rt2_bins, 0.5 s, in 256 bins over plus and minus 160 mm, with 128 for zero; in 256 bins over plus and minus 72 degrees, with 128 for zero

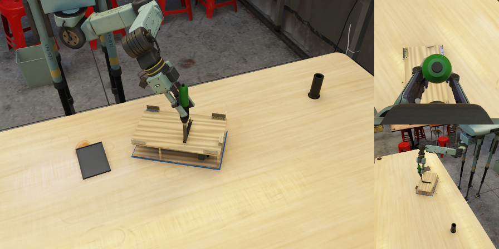R 846 253 981, 32 42 -85, 80 -60 0, 30. Base. Camera 1669 -11 1713, -69 23 -68, 34 94 -3

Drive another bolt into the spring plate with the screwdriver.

0 128 128 124 128 128 128 252 128 128 128
